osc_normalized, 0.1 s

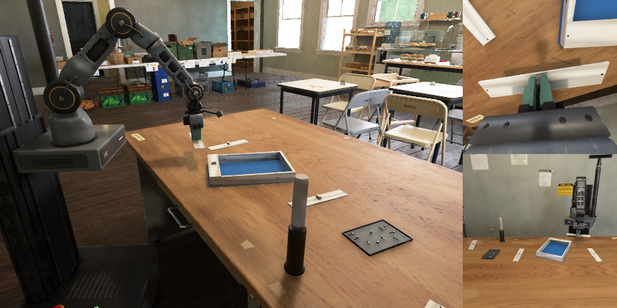R 489 134 105, 0 0 -100, 21 -98 0, 7. Base. Camera 612 -1065 514, 2 93 -38, 100 -3 -2

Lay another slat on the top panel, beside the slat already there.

[0.104, -0.100, 0.003, 0.002, 0.003, -0.022, 1.00, 0.000, 0.000, 0.000]
